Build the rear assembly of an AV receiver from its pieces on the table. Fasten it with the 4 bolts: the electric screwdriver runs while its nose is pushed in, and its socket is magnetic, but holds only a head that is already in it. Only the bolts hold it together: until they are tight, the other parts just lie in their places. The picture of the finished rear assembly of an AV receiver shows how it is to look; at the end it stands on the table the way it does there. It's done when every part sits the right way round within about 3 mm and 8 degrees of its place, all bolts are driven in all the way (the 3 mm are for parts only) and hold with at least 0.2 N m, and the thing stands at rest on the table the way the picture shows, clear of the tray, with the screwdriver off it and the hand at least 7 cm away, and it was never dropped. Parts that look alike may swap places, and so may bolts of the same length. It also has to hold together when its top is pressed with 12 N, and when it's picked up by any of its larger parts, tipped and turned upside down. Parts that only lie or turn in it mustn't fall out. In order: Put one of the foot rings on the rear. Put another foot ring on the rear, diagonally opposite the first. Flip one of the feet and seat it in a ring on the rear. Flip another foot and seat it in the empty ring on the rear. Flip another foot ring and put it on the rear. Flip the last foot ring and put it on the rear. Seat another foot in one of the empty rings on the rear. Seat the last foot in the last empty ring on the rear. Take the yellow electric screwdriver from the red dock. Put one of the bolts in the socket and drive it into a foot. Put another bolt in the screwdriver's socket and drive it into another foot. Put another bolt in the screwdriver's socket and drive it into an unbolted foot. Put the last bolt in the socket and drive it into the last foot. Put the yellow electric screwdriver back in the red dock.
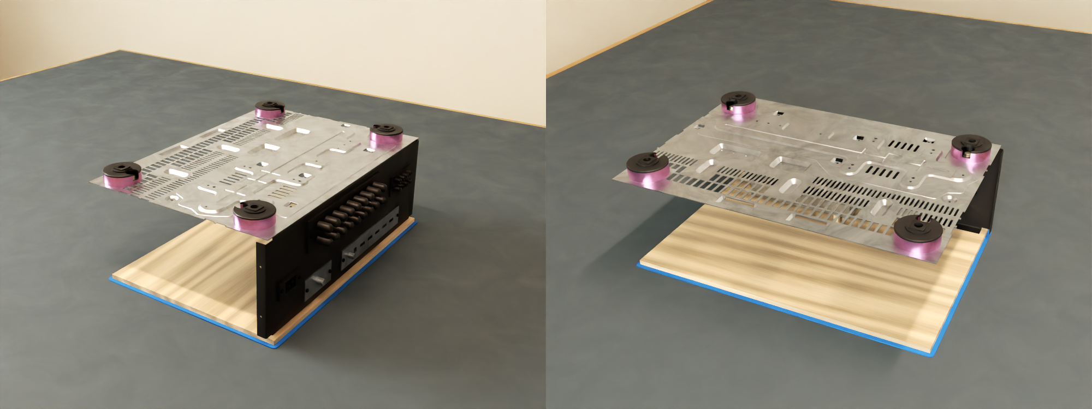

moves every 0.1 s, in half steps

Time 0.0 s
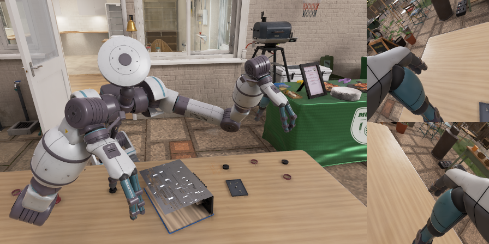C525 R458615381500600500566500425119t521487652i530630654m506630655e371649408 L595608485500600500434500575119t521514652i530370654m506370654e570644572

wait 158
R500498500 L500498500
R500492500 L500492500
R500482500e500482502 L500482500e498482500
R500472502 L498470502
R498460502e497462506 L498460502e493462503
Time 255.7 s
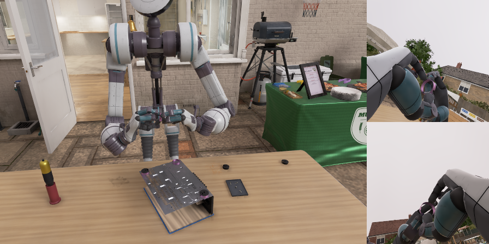C525 R475603489598490518501414450016t524532634i526582635m509555581e391660594 L474604490401500487490562578024t524473634i525413635m509445580e567647617

Rm500501498 Lt500504500i499492500m500501510
Rt500507497m500500498 Li500497500m500501509
Lm500500507
Rm500500499 Li500501500
Lm500499503
hold
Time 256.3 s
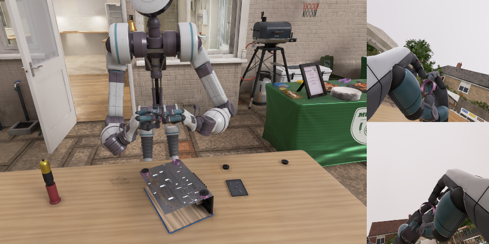C525 R475603489598491518501414450016t524532634i526582635m509556579e391660594 L474604490401500487490562578029t524476634i524407635m509446592e567647617

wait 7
R498500500 L502500500
R494500499 L504500501
R489500496e486498498 L512502502500500498500e518490501
R483502493500502502500 L520504503501500496500
R484502489499504504500 L533510506501500492500
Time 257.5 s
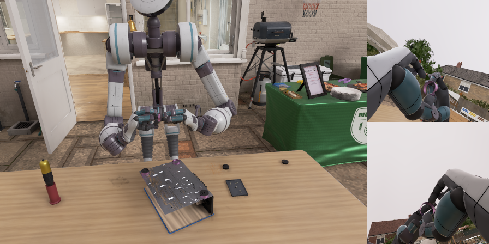C525 R473603489598491518501414450016t524532634i526582635m509556579e389659593 L476604490401501487490562578029t524476634i524408635m509445593e570646617

R486500485499506508500e469492491 L545522512502500486500
R493498481498508510500e462490485 L558534518504500478500
R498498477498510512500 L565544524503500470500
R504502476500512512500 L571554525504500464500
R506498477500512514500 L573554525505502462500e601412524
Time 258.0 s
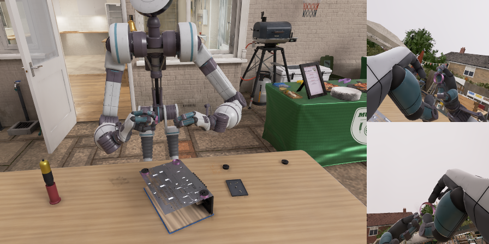C525 R471604483599499510505413450016t524532634i526582635m509556579e382657590 L491614494403521487503560580029t524476634i524408635m509445593e588634624

R506498477500512514500 L573554525505502460500
R504498476500514514500 L573556525505500460500
R504502476500514512500 L570558527505500460500
R504498478500512512500 L568556526505500460500
R504498478500512514500 L568558526505502460500e570400508
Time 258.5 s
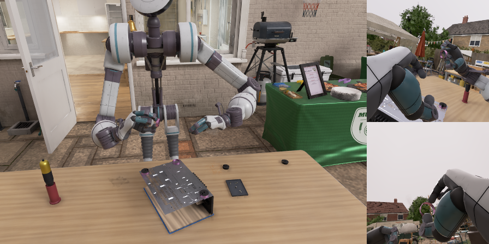C525 R472604478600510501509414450016t524532634i526582635m509556579e377656587 L508628500414550488520554582029t524476634i524408635m509445593e608611629

R504500478500512514500 L571560525505502460500
R506504479500512514500 L571558525507500461500
R506502479500512512500 L569558524507500461500
R506500479502514513500e465484482 L568558526505500460500
R504502476502514513500 L568560526505500460500
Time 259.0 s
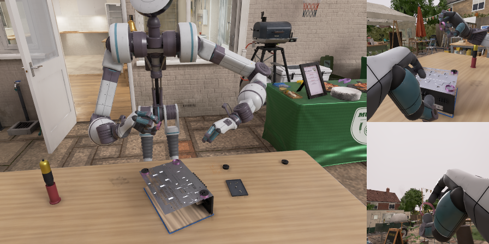C525 R474605471597522490514416448016t524532634i526582635m509556579e370653583 L528646507438578492537539584029t524476634i524408635m509445593e621588631

R503502474502512514500 L568558526505500460500
R504506476502512514500 L569560524505500460500
R506504477502512514500 L568562526505500460500
R506504479502514513500 L567562526505500460500
R506504477504514513500 L567560526505500460500
